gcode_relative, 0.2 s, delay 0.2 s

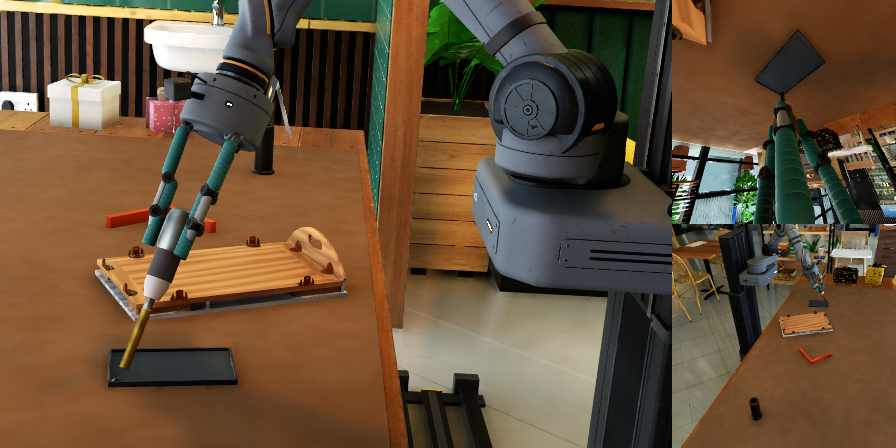R 517 41 150, 31 39 -87, -94 1 -33, 37. Base. Camera 337 1227 528, -1 -96 -28, -100 -1 6

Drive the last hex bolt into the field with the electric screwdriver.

G91 G1 X-11.0 Y-15.4 Z-13.6 A6.3 B-3.9 C-0.7 S19.7
